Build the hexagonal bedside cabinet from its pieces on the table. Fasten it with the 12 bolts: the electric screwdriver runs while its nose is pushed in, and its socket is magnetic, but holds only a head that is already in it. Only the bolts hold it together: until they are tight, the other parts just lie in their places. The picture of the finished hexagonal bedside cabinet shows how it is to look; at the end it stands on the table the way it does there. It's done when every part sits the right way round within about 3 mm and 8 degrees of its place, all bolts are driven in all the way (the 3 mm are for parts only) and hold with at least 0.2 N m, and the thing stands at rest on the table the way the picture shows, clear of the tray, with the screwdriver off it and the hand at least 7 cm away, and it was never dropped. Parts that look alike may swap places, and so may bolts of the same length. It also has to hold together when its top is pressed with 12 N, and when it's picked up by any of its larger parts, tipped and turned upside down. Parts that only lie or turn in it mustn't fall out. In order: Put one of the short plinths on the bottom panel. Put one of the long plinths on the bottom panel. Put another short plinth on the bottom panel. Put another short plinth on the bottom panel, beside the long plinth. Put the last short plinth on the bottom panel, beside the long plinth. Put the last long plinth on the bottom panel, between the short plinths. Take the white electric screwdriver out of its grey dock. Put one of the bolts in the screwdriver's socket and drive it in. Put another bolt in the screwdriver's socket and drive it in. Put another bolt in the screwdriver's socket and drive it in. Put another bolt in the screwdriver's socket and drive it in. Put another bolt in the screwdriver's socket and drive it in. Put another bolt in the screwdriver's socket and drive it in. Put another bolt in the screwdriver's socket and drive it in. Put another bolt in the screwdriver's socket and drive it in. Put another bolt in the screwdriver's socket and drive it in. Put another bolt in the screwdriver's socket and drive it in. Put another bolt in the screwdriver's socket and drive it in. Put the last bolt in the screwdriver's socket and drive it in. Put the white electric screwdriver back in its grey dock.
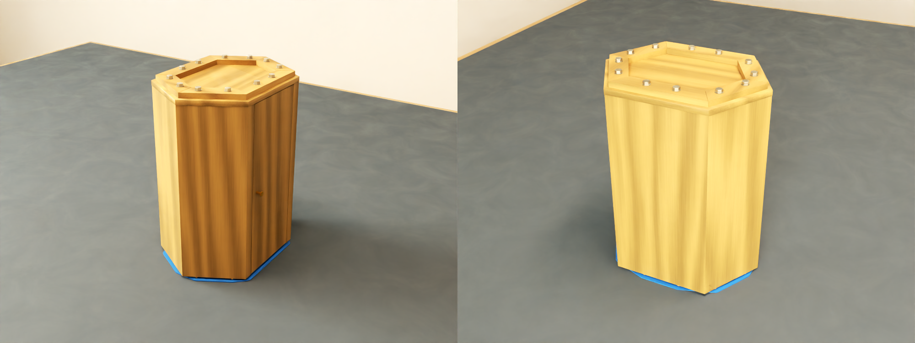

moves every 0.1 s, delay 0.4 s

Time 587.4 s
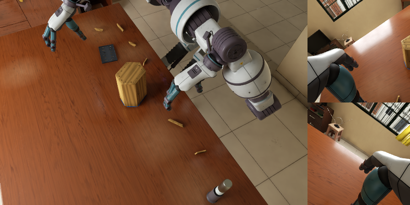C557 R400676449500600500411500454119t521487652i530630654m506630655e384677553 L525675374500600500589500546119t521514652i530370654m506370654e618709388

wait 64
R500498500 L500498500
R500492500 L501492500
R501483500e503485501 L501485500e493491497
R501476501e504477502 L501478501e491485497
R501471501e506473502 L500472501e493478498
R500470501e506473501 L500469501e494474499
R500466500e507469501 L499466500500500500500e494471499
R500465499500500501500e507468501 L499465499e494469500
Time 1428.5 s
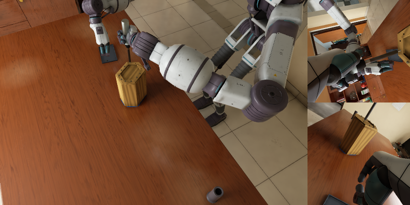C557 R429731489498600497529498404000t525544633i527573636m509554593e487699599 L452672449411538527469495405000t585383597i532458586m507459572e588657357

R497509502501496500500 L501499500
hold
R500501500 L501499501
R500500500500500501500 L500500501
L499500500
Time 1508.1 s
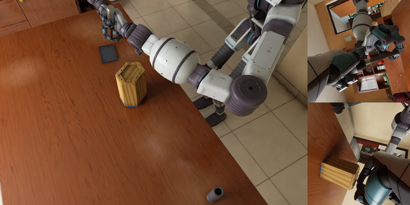C557 R444693471484541410599510487000t524550633i528566635m509555579e486682614 L433660462403519512493525403000t585383598i531458585m507458571e575659363

R500501501
R500502501
hold
hold
R500501500
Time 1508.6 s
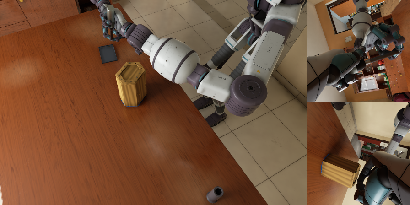C557 R444693472480540411598510483000t524550633i528566635m509555579e487682616 L433660462403520512494525403000t585383598i531458585m507458571e575659363

hold
hold
hold
hold
hold
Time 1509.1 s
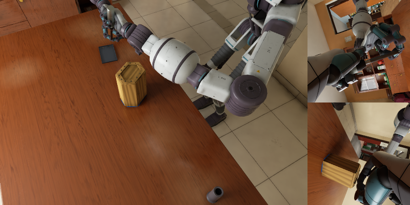C557 R444694472480540411598510483000t524550633i528566635m509555579e487682616 L433660462403519511494525403000t585383598i531458585m507458571e575659363

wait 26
R500501500t501503498
Rt500501500i500499500
Rt500499500i500501500
hold
Rt500499500i500501500
R500499500t500498500i500502500
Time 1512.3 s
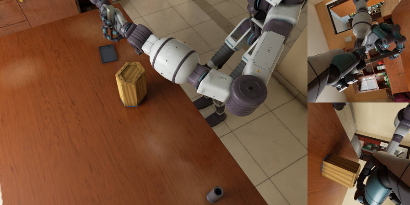C557 R444694472480540411598510483000t524550633i528566635m509555579e487682616 L433660462403519511494525403000t585383598i531458585m507458571e575659363

Rt500496500i499504500
Rt500495500i499506500m500499504
Rm500498508
Rm500498509
Rm500500508
Rm500501506
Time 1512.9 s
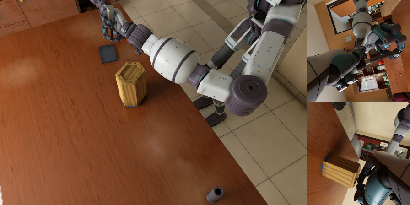C557 R444694472480540411598510483000t524547633i527569635m509555579e487682616 L433660462403519512494525403000t585383598i531458585m507458571e575659363

Rm500500503
R501499502m500501502 L500498500
R501498504 L500497499
R501497507 L501495498
R502496509501500499500 L503493497499501499500
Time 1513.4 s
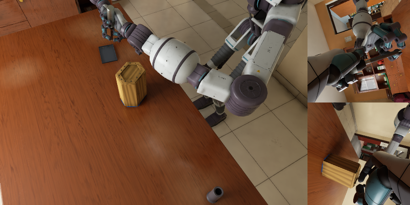C557 R444694472480540411598510483000t524544633i527573635m509554591e487682616 L433660462403520512494525403000t585383598i531458585m507458571e575659363

R500495508504501497500 L507491495498502498500
R497496505507503494500 L511491492496503498500
R494499498510504492500 L519493487494505497500
R492503491513505490500 L526498483492507496500
R489504485514506490500 L532503481490508496500
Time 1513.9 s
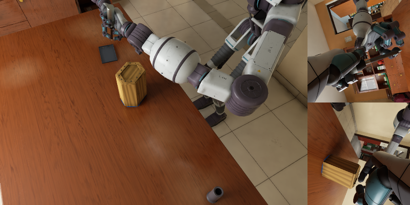C557 R445693474480541411598510483000t524544633i527573635m509555593e487681618 L434658462403520512493525403000t585383598i531458585m507458571e575659363

R488505481515507489500 L534507480488509495500
R488506480515508489500 L533512482488509495500
R489506481515508490500 L528514485489509495500
R490507482515508491500 L521519490491508495500
R490507482515508491500e485485469 L514518493493506496500
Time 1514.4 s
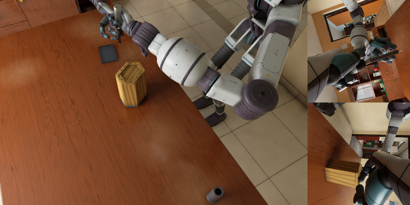C557 R441694473481559421597500477000t524544633i527573635m509555593e482677611 L445657455405525518485514402000t585383598i531458585m507458571e584660359

R490507481516509491500 L508516496495504497500
R490507481516509491500 L505513498497503498500
R491507481515510492500 L502509499498501498500
R490507481515510492500 L500505499
R490507481515510493500 L500500500
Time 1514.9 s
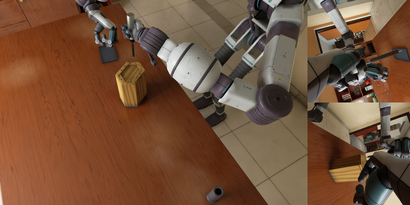C557 R436699464485580442592490462000t524544633i527573635m509555593e474672595 L458665449410535526472498404000t585383598i531458585m507458571e593661355

R491508482515510493500
R492507482515511493500
R492507483515511494500
R493507484514510495500
R494507487512508496500
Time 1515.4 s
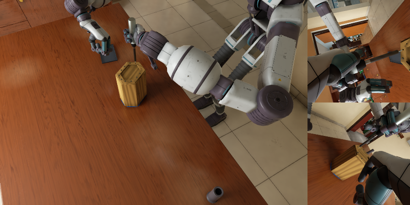C557 R431703455491595469583489445000t524544633i527573635m509555593e469665577 L459670448411537526470496405000t585383598i531458585m507458571e594662355

R495506491508506498500
R497503495505504499500
R499502498
R500500499501501500500
R500500500
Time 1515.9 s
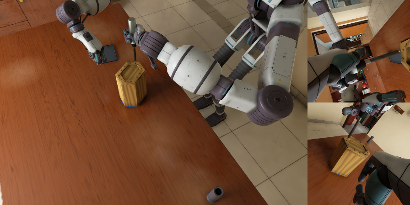C557 R427707448499600494571497429000t524544633i527573635m509555593e466660559 L459670448411537526470496405000t585383598i531458585m507458571e594662355

hold
hold
hold
hold
hold
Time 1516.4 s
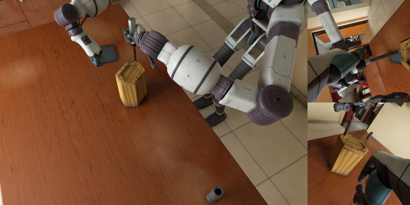C557 R427708447500600500568499427000t524544633i527573635m509555593e466659555 L459670448411537526470496405000t585383598i531458585m507458571e594662355

hold
hold
hold
hold
hold
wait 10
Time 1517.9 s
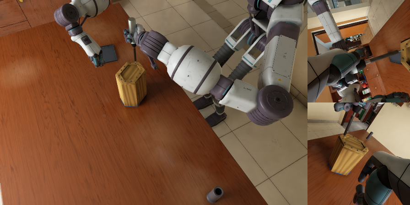C557 R427708447500600499568499427000t524544633i527573635m509555593e466659556 L459670448411537526470496405000t585383598i531458585m507458571e594662355

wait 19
Rt500501500i500499500
R500501504t500502499i500498499 L500500500
R500502509500501500500t501504499i501496499m500500496 L500501501
R499506518500503500500t500500501i500500501m500500501 L500502501
R498509526500504500500i500501501m500500502 L500503501
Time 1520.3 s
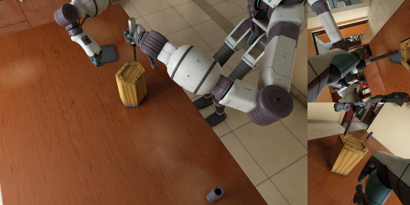C557 R427708447500600499568499427000t524544633i527573635m509555593e466659555 L459670448411537526470496405000t585383598i531458585m507458571e594662355

R497513537500506500500t500498501m500500502
R497515543499507500500 L500501501
R497518548499508499500 L500500500
R497519550499508499500
R498520550500508499500 L500500500
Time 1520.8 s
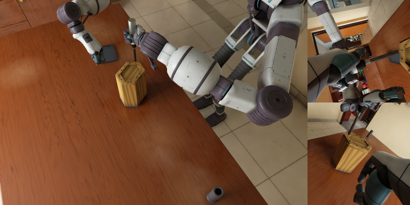C557 R426711455500600500565500424000t524545633i527572636m509554593e467661563 L459671449411537527470496405000t585383598i531458585m507458571e594662355

R499521550500508500500
R498522550500508500500 L500500500
R497521551500508499500 L500500499
R498521550499508499500 L501500500
R499520550499509500500
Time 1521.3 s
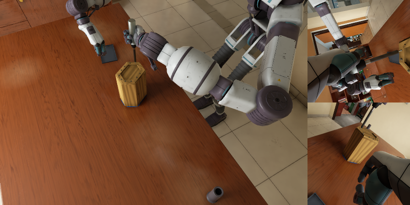C557 R424721480500600499553499415000t524544633i527572636m509555593e471665588 L459671449411537527470496405000t585383598i531458585m507458571e594663355

R499521548500508500500e519498539 L500500500
R498521546500508500500
R498522541500507499500
R499522536500506499500
R500519527500504500500
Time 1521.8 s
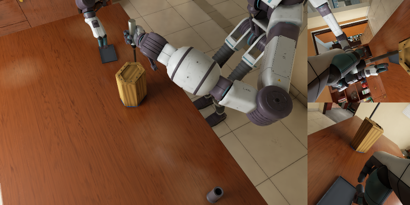C557 R423732505500600498540498408000t524544633i527572636m509555593e480668611 L459671449411537526470496405000t585383598i531458585m507458571e594663355

R499515519500503500500 L500500501
R499510510500502500500
R499507505 L499500500
L500499498
L501499498
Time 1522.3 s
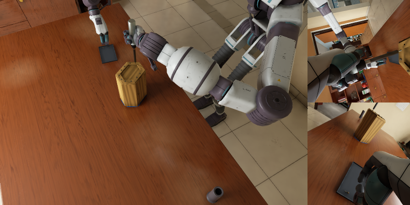C557 R422742524500600498530498405000t524544633i527572636m509555593e488668625 L459671449411537526470496405000t585383598i531458585m507458571e594663355

R500500500 L502499499
L502500501
L501500502
L500500502
L499500501
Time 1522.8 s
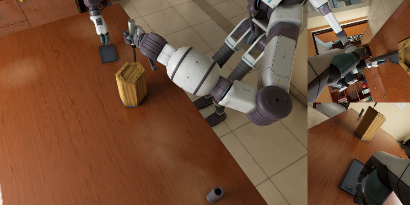C557 R422745526500600498529498404000t524544633i527572636m509555593e489668627 L459671448411537526470496405000t585383598i531458585m507458571e594663355

L499500499
hold
L500500499
L501500500
hold
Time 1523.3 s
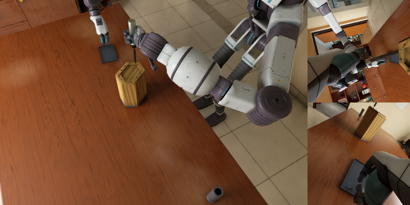C557 R422745526500600498529498404000t524544633i527572636m509555593e489668626 L459672449411537526470496405000t585383598i531458585m507458571e594663355

hold
L500500500
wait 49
R500502500501500500500
R501506500504500501500
R503512500507500502500
R504516499508499503500
R505517499507499503500
